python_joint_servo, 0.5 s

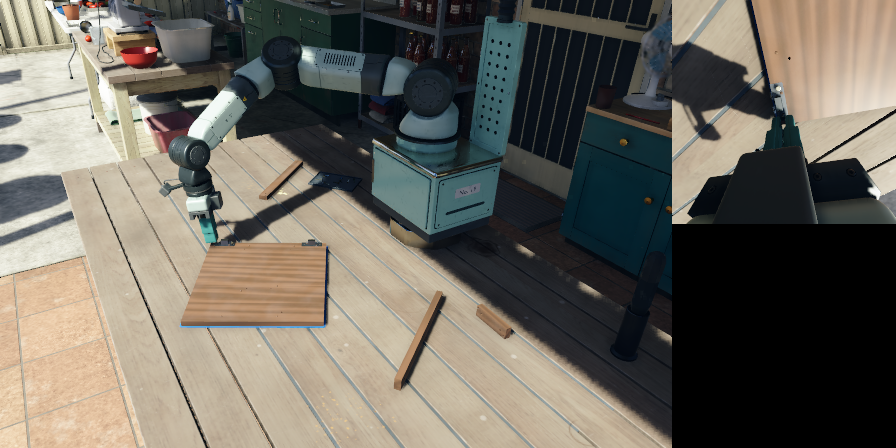R joints 47 81 55 77 116 -63 47, 526 -193 37, -9 7 -99, 50 87 2, 6. Camera 830 963 729, -43 -75 -49, -87 50 0
arm.servo_j([0.827, 1.414, 0.956, 1.336, 2.030, -1.092, 0.826])
arm.gripper.move(0.006)

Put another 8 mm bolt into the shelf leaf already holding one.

arm.servo_j([0.825, 1.421, 0.952, 1.333, 2.025, -1.086, 0.826])
arm.gripper.move(0.000)
